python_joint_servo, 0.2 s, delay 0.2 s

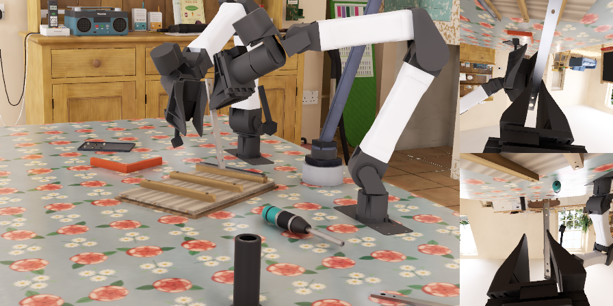R joints 29 -1 128 -7 35 -32, 344 1 144, 4 96 -28, -99 0 -11, 36. L joints 26 -24 123 24 55 -25, 322 82 215, 37 -82 -44, 92 38 8, 14. Camera 938 1542 473, -40 -89 -22, -92 40 2
right.servo_j([0.501, -0.019, 2.232, -0.126, 0.603, -0.556])
right.gripper.move(0.036)
left.servo_j([0.448, -0.425, 2.147, 0.411, 0.958, -0.436])
left.gripper.move(0.014)

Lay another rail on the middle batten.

right.servo_j([0.400, -0.065, 2.457, -0.720, 0.376, -0.123])
right.gripper.move(0.040)
left.servo_j([0.518, -0.514, 2.255, 0.161, 0.817, -0.277])
left.gripper.move(0.004)
